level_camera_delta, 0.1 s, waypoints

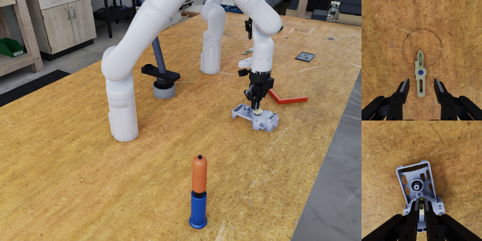R 281 616 1032, 0 100 -1, 80 0 60, 8. L 417 607 1765, 0 100 0, 70 0 -72, 50. Camera 692, -1 56 83, 100 1 0

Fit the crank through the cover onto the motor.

R500504500500500500496 L500499500499499500500
